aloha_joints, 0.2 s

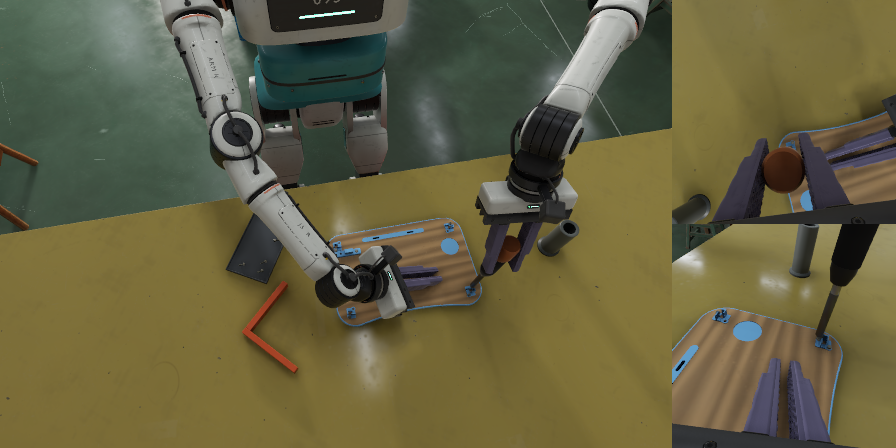R joints 73 -6 -104 25 -27 60 -95, 554 155 27, -14 80 -58, 99 17 0, 10. L joints 112 42 -113 90 -87 67 -137, 596 233 183, 35 -3 -94, -9 -100 0, 34. Torso joints 309. Base. Camera 806 -93 871, -43 7 -90, 16 99 0
[1.961, 0.728, -1.975, 1.571, -1.523, 1.168, -2.399, 0.27, 1.276, -0.107, -1.812, 0.440, -0.464, 1.052, -1.652, 0.07, 0.309, 0.000, 0.000, 0.000]

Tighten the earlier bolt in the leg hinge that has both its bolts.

[1.960, 0.726, -1.975, 1.570, -1.523, 1.169, -2.399, 0.19, 1.274, -0.110, -1.815, 0.435, -0.468, 1.053, -1.652, 0.08, 0.309, 0.000, 0.000, 0.000]
